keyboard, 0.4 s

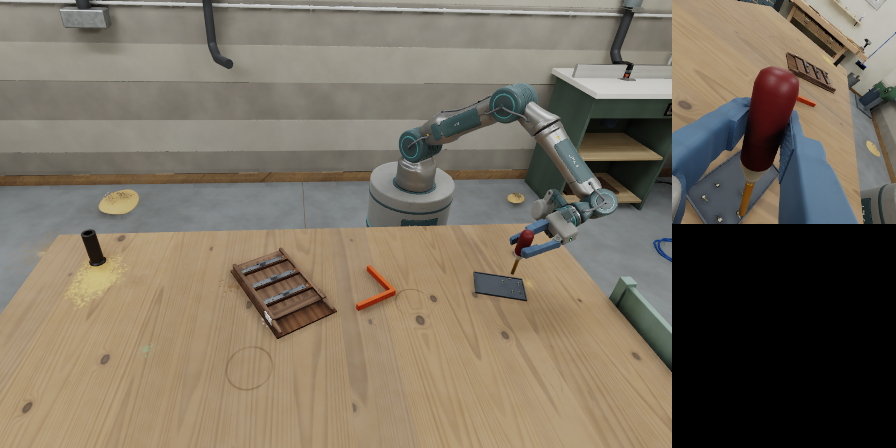R 524 712 979, -90 38 -22, -34 -26 90, 32. Base. Camera 1654, 2 56 82, 100 -3 0

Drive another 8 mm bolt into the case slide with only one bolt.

> a18 f33 s51 i17 q9 l13 x9
